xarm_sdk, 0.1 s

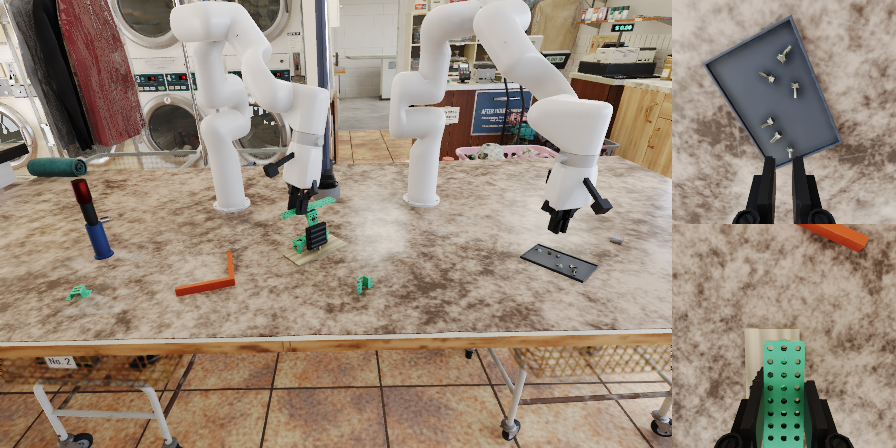R 390 -56 145, 17 -20 -97, -76 -64 0, 28. L 448 581 101, 0 -2 -100, 24 -97 2, 12. Camera 1271 55 525, -89 -2 -45, 0 100 -3
right.set_servo_cartesian([389.7, -56.1, 145.2, -179.9, -15.2, -49.9])
right.set_gripper_position(265)
left.set_servo_cartesian([447.7, 580.9, 101.0, 178.7, 0.5, 13.9])
left.set_gripper_position(114)

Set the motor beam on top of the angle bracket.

right.set_servo_cartesian([389.8, -56.0, 145.4, -179.9, -15.2, -49.9])
right.set_gripper_position(0)
left.set_servo_cartesian([448.3, 584.2, 88.0, 180.2, 0.0, 14.9])
